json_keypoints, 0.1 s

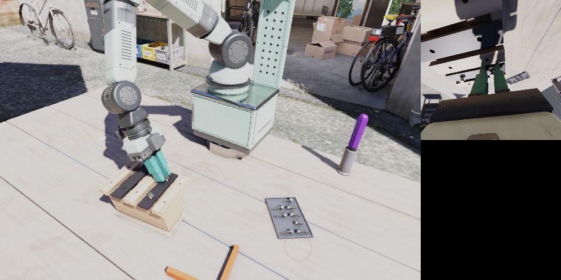R 416 13 134, -7 43 -90, -99 -12 2, 18. Camera 817 419 596, -72 -45 -53, -55 84 2
{"arm": {"points": [424.1, -37.6, 241.9, 434.3, 15.8, 133.3, 397.0, 11.2, 134.0]}}

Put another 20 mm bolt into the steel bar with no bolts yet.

{"arm": {"points": [424.1, -37.6, 243.9, 439.7, 16.4, 135.2, 391.6, 10.5, 136.2]}}
